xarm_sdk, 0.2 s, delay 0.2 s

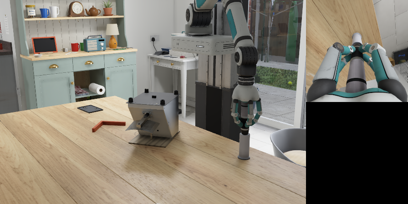R 309 563 147, -1 1 -100, -18 98 1, 25, tips 0 -21 146, 20 -7 146, 12 17 146, -12 17 146, -19 -6 146. Base. Camera 1339 1481 571, -54 -81 -24, -83 56 -2
arm.set_servo_cartesian([309.0, 563.2, 146.9, 179.5, -0.8, -169.7])
arm.set_gripper_position(136)
arm.move_thumb(0.0, -20.6, 145.6)
arm.move_index(20.0, -6.6, 146.0)
arm.move_middle(12.3, 17.0, 145.8)
arm.move_ring(-12.0, 16.6, 146.0)
arm.move_little(-19.2, -6.2, 146.3)
base.move(0.0, 0.0, 0.0)

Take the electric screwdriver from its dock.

arm.set_servo_cartesian([310.4, 560.2, 223.9, 179.5, -0.8, -169.7])
arm.set_gripper_position(56)
arm.move_thumb(0.0, -3.7, 135.6)
arm.move_index(-6.1, 2.4, 129.0)
arm.move_middle(-3.6, -5.0, 128.8)
arm.move_ring(3.1, -4.4, 130.0)
arm.move_little(7.8, 2.8, 127.3)
base.move(-0.2, 0.0, 0.0)
